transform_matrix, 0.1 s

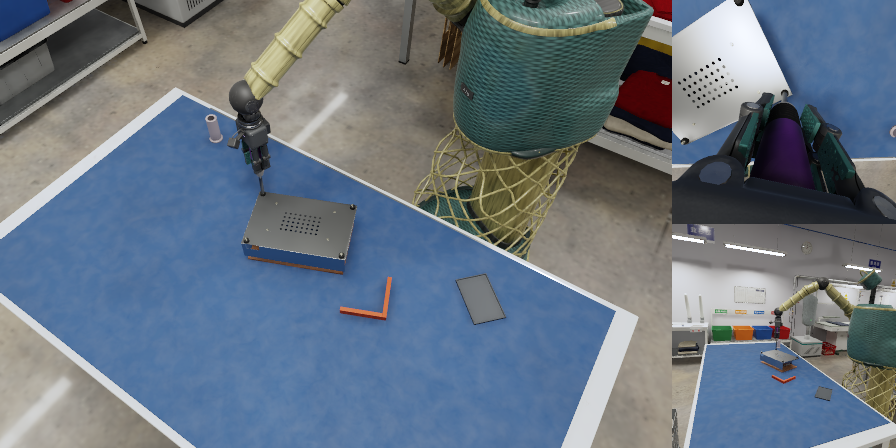R 853 -76 1001, 1 2 -100, 19 -98 -1, 35. Base. Camera 1093 976 2132, -25 -54 -81, -90 43 -1
matrix: 0.982 0.186 0.011 0.853 0.186 -0.982 0.017 -0.076 0.014 -0.014 -1.000 1.001; gripper: 0.035
base: 0.000 0.000 0.000

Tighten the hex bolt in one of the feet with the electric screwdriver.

matrix: 0.982 0.187 0.014 0.853 0.186 -0.982 0.022 -0.076 0.018 -0.018 -1.000 0.997; gripper: 0.025
